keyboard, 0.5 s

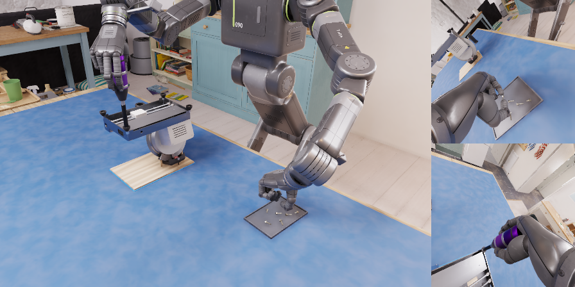R -238 294 840, 2 100 -2, -8 -2 -100, 28, tips 17 27 125, 24 70 125, 6 70 125, -10 43 56, -22 42 51. L 165 586 722, -1 100 3, 50 3 -86, 4, tips 18 -33 106, 18 -60 108, 7 -44 74, -10 -40 66, -22 -39 59. Base. Camera 621, 0 49 87, 100 0 0

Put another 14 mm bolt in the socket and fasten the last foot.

R> d2 r1 s2 x15 L> x1
